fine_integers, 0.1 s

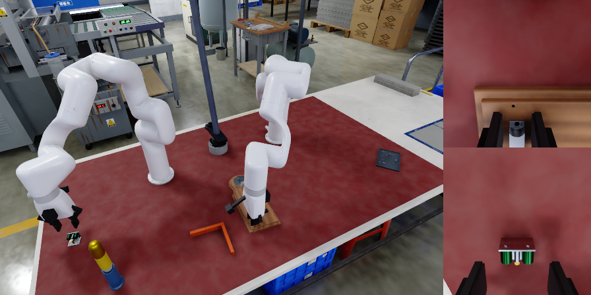R 252 -716 90, 0 0 -100, 23 97 0, 53. L 503 -74 42, -1 -3 -100, -99 11 0, 25. Camera 1057 -404 858, -74 30 -60, 41 91 -6
25218,-71604,9039,-3671,-31193,7,5281,50318,-7427,4211,20846,-23194,267,2460

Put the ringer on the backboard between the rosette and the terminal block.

25220,-71605,8739,-3673,-31195,6,5280,50328,-7423,4215,20842,-23190,267,2460
